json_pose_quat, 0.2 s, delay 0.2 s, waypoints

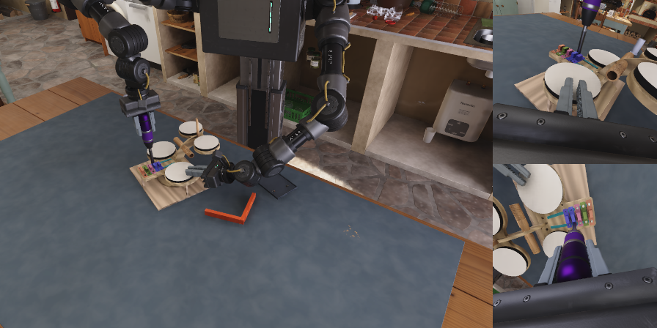R 477 -250 215, 0 0 -100, 77 -64 0, 35. L 497 -98 90, -8 -97 -22, -100 8 0, 8. Camera 1305 314 823, -76 -20 -62, -26 96 0
{"right": {"position": [0.477, -0.250, 0.215], "rotation": [0.001, 0.905, 0.426, 0.001], "gripper": 0.035}, "left": {"position": [0.497, -0.098, 0.090], "rotation": [0.459, 0.528, -0.575, 0.423], "gripper": 0.008}}

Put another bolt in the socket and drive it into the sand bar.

{"right": {"rotation": [0.000, 0.907, 0.420, -0.001], "gripper": 0.025}, "left": {"position": [0.497, -0.098, 0.088], "rotation": [0.456, 0.532, -0.578, 0.419], "gripper": 0.009}}
